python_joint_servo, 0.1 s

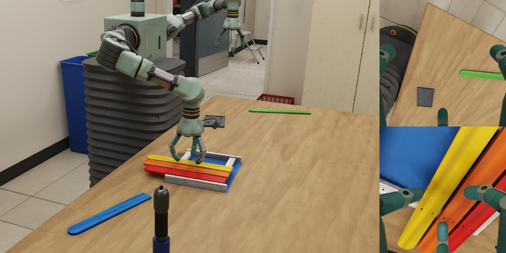R joints 100 65 -123 93 -110 78 -89, 466 -454 809, 1 -2 -100, 7 -100 2, 64, tips 0 -39 142, 35 20 143, -36 20 142. L joints 146 81 -122 119 -122 135 43, 330 433 1052, 0 1 -100, 58 81 0, 140, tips 0 78 147, 68 -39 147, -68 -39 147. Torso joints 319. Base. Camera 973 -1743 1421, -35 88 -34, 93 38 2
right.servo_j([1.740, 1.128, -2.139, 1.622, -1.923, 1.362, -1.556])
right.gripper.move(0.064)
right.move_thumb(0.000, -0.039, 0.142)
right.move_index(0.035, 0.020, 0.143)
right.move_middle(-0.036, 0.020, 0.142)
left.servo_j([2.540, 1.409, -2.133, 2.077, -2.128, 2.349, 0.744])
left.gripper.move(0.140)
left.move_thumb(0.000, 0.078, 0.147)
left.move_index(0.068, -0.039, 0.147)
left.move_middle(-0.068, -0.039, 0.147)
torso.move(0.319)
base.move(0.000, 0.000, 0.000)

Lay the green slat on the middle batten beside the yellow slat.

right.servo_j([1.742, 1.127, -2.138, 1.620, -1.921, 1.365, -1.559])
right.move_thumb(0.000, -0.040, 0.142)
right.move_index(0.035, 0.021, 0.142)
right.move_middle(-0.035, 0.020, 0.142)
left.servo_j([2.540, 1.408, -2.133, 2.077, -2.127, 2.349, 0.744])
left.move_thumb(0.000, 0.078, 0.146)
